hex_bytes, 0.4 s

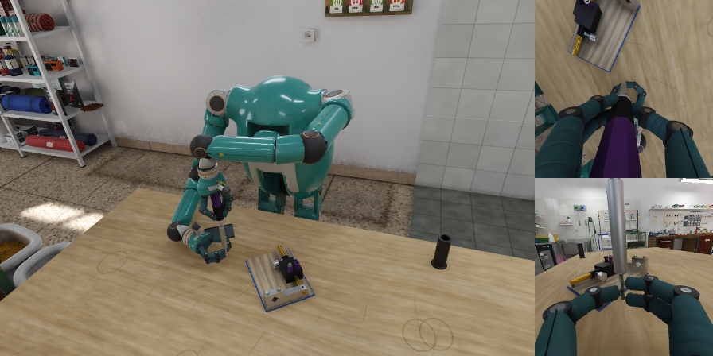R -212 839 889, 84 0 -54, -54 0 -84, 6, tips 0 -14 130, 12 9 131, -12 9 131. L -213 672 889, 2 100 0, -74 2 -68, 16, tips 0 16 145, 12 -15 146, -12 -19 146. Base. Camera 906, -5 53 85, 100 9 0

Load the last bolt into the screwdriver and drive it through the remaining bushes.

800800800800800800DDF8007E880280083C7F480083D7F4800800800800800800FD7800800800800800800800800800800800800
